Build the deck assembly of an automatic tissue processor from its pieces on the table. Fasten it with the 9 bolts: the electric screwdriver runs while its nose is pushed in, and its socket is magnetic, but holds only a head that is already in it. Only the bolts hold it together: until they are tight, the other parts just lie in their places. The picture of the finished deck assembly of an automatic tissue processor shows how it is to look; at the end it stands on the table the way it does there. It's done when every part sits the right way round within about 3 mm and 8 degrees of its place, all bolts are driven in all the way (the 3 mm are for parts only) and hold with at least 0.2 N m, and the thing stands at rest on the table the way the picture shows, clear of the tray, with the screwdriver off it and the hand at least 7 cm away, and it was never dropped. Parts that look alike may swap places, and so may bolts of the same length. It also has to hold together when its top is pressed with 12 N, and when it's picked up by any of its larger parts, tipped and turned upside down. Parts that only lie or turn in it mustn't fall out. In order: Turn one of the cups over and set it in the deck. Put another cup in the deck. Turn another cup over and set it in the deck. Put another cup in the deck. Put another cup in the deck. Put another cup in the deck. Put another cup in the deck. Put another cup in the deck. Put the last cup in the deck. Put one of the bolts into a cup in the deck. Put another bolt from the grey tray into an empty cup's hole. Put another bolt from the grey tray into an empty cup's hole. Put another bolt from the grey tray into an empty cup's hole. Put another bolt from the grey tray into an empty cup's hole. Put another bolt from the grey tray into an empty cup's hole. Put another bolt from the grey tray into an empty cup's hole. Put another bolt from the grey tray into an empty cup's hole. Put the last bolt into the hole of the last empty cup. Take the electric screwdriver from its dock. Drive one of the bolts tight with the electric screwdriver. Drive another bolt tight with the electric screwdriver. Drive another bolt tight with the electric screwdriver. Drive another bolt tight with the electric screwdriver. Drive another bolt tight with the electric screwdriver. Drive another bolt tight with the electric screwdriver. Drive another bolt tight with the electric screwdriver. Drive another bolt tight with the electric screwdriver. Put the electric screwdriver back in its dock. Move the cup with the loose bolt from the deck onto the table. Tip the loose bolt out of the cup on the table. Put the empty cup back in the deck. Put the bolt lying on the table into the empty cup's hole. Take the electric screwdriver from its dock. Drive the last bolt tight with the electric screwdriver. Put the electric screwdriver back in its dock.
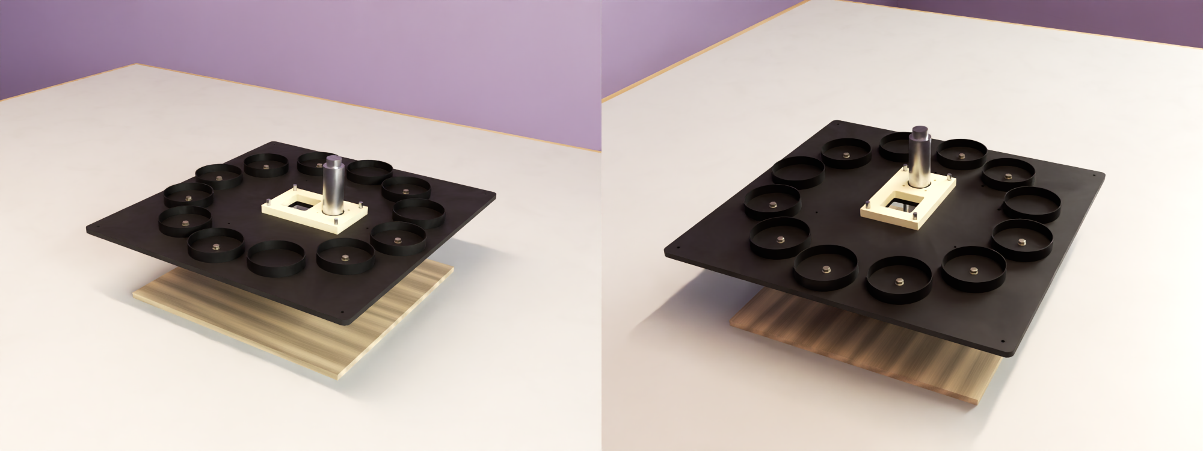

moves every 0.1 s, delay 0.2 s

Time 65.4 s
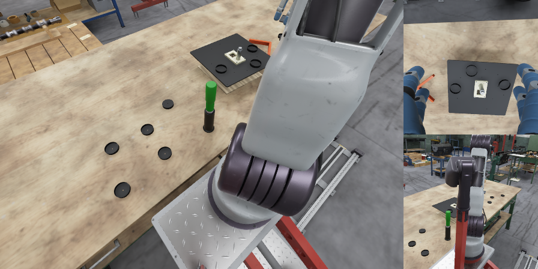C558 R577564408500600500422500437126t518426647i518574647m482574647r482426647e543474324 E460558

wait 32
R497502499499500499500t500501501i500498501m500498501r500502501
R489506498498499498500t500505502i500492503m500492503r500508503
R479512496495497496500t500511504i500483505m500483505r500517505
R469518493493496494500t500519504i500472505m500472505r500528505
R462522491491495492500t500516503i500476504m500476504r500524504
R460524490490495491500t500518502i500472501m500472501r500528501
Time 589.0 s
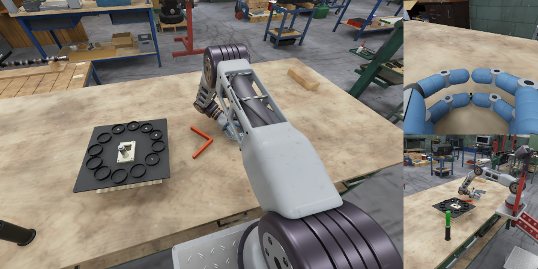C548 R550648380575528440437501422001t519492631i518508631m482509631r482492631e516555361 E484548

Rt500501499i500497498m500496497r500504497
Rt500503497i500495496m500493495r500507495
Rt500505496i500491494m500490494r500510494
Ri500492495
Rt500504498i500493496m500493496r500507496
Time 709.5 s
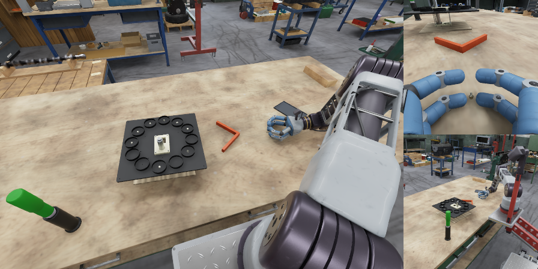C548 R580650391404527501501500600013t518486630i518514631m482514631r482486630e605558344 E484548

Rr500499500
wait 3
Rm500499500
Rr500499501
hold
R500500500t500504500i500496500m500496500r500503500
Rt500505500i500495500m500495500r500505500
Ri500495500m500495500r500505500
Rt500504500i500495500m500495500r500505500
Rt500503500i500495500m500495500r500505500
Rt500503501i500495500m500495500r500505500
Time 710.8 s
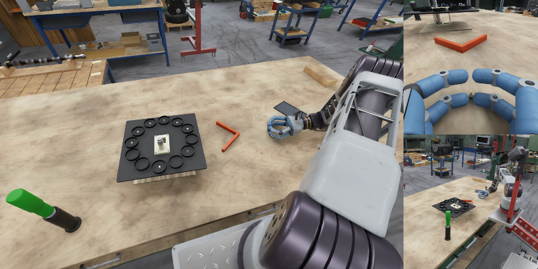C548 R580650391404527501501500600003t518490630i518509631m482510631r482490631e605558344 E484548

Rt500504501m500499500r500502500
Rt500500499i500498499m500497498r500503498
Rt500501497i500495496m500494495r500506495
Rt500503496i500492494m500491494r500509494
Rm500490494
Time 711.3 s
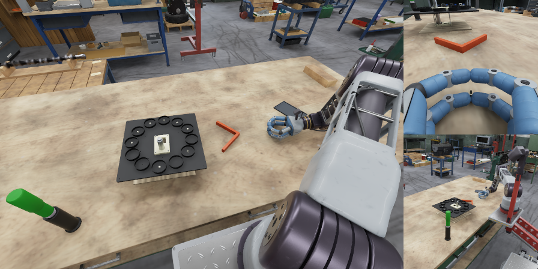C548 R580650391404527501501500600000t518493631i518506631m482508632r482492632e605558344 E484548

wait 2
Rm500491495
Rt500503499i500496498m500492496r500507496
Rt500502499m500493496
Ri500497498m500494496r500506496
Rt500501499i500497498m500494497r500505497
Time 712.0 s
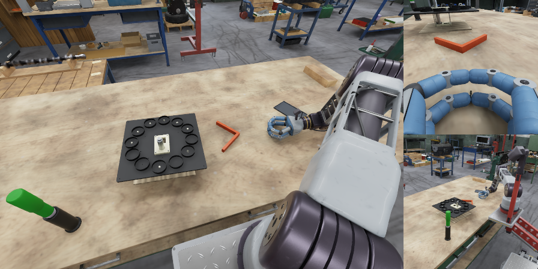C548 R580650391404527501501500600000t518493630i518505630m482508631r482492631e605558344 E484548

Ri500498498m500495497
hold
Ri500498499
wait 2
Rt500501500
Ri500498499r500504498
Rt500499500i500501499m500499498r500502498
Rt500496500i500506500m500503499r500497499
Rt500494500i500508500m500506499r500495499
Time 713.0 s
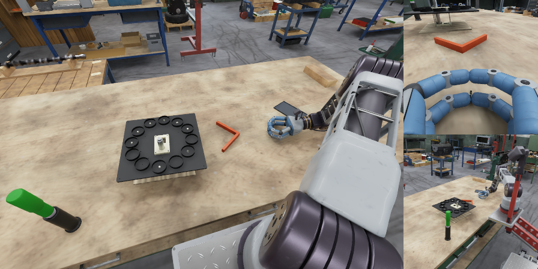C548 R580650391404527501501500600000t518492630i518505630m482508631r482492631e605558344 E484548

Rt500495501i500507501m500506500r500494500
Rm500506501r500494501
Rm500504501
hold
Rm500502500r500498500
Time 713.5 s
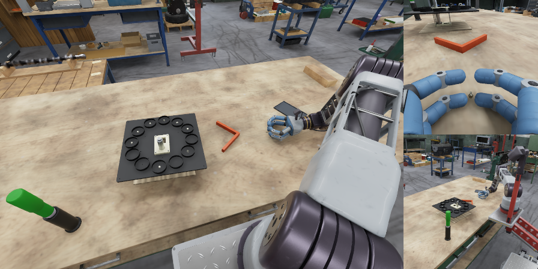C548 R580650391404527501501500600011t518486631i518513630m482513630r482487630e605558344 E484548

hold
Rr500499500
hold
Rr500501500
Rm500500501
Rm500499501
Rr500501500
Rm500499500
Rm500499500r500501500
Rr500501500
Rr500501500
Rr500501500
Rm500499499r500501500
hold
R499500500
R498500500m500499500
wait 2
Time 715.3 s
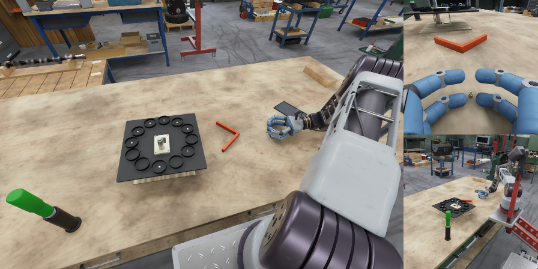C548 R580650391404527501501500600012t518486631i518514630m482514630r482486631e605558344 E484548

hold
hold
Rm500501500
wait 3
Rt500502500i500499500m500498500r500502500
Rt500505500i500495500m500495500r500505500
Rt500505500
Rt500505500i500495500m500495500r500505500
Rt500504500i500495500m500495500r500505500
Rt500504500i500495500m500495500r500505500
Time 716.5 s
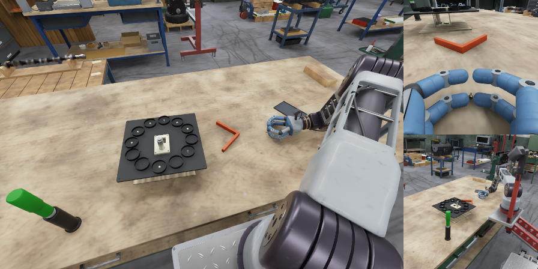C548 R579650391404527501501500600003t518491631i518510630m482510631r482490631e605558344 E484548

Rt500499499i500499499m500499499r500501499
Rt500501498i500497498m500496497r500504497
Rt500503497i500494496m500493495r500507495
Rt500504497i500493496m500492495r500509495
Rt500504497i500494496r500509494
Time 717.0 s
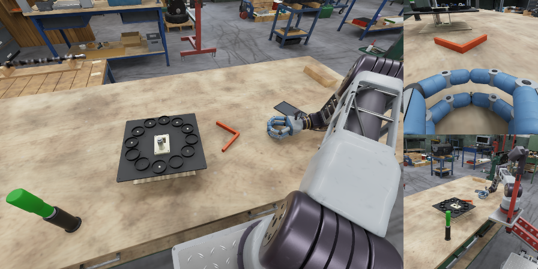C548 R579650391404527501501500600000t518493630i518506630m482508631r482492631e605558344 E484548

hold
Rt500502498i500496497m500493495r500507495
Rt500502499i500497498m500494496r500506496
Rt500501500i500498499m500495497r500505497
hold
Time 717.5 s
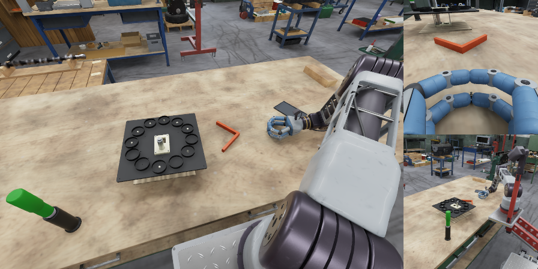C548 R579650391404527501501500600000t518493629i518505629m482508631r482492631e605558344 E484548

Ri500499499m500496497r500504497
Rt500501499i500499499m500496498
Rr500504498
Rm500497498
hold
hold
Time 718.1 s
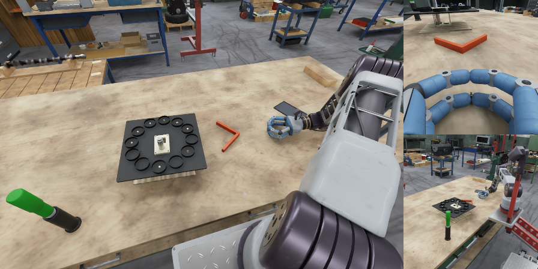C548 R579650391404527501501500600000t518493630i518506629m482508631r482492631e605558344 E484548

hold
hold
Rr500503498
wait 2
Ri500499500
hold
R500495500500500499500
R499488500500500497500i500499499
R498480500500501494500
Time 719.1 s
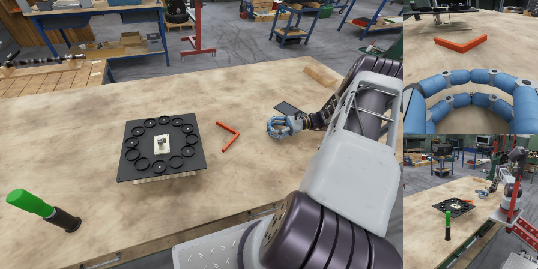C548 R579650391404527501501500600000t518493630i518506630m482509630r482492631e605558344 E484548

R498476500500502490500
R498475500499503488500
R497476500499502487500
R497477500499502487500
R497476500499502486500
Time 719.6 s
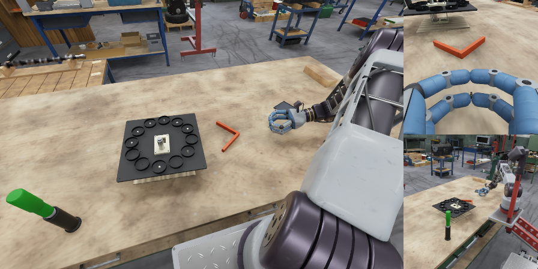C548 R579640391408539504504500600000t518493630i518506629m482508630r482492631e602541341 E484548

R497476500499503486500
R497476500499502487500
R496478499498503487500
R494478499498504487500
R490479498498505487500
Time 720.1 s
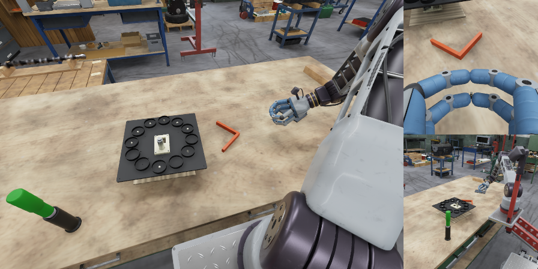C548 R577628391421561507509500600000t518493630i518506629m482508630r482492631e593519335 E484548

R486481497498506487500
R481483494498507488500
R477485492498508489500
R473486491497510489500
R471486489497511489500
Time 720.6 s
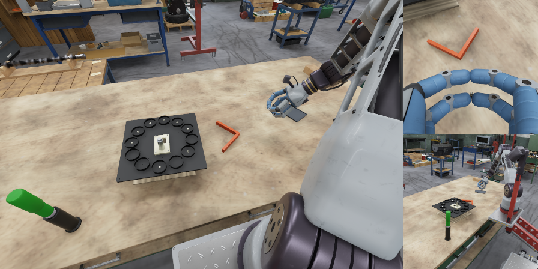C548 R571618389438578512519501598000t518493630i518506629m482508630r482492631e579500326 E484548

R468488488497512490500
R466490487496513491500
R463492486496514492500
R461493486496514493500
R459495486496515493500
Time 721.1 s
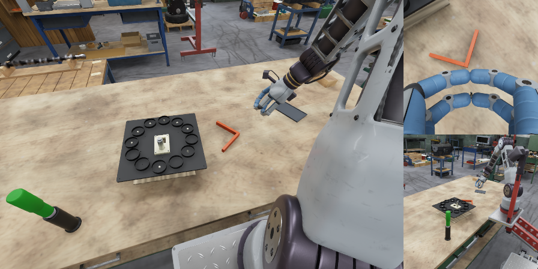C548 R556612384457588518540501592000t518493630i518506629m482508630r482492631e562485314 E484548

R457495486496515494500
R457496484496516495500
R457497483496516495500
R456498482496516495500
R455499481495517496500
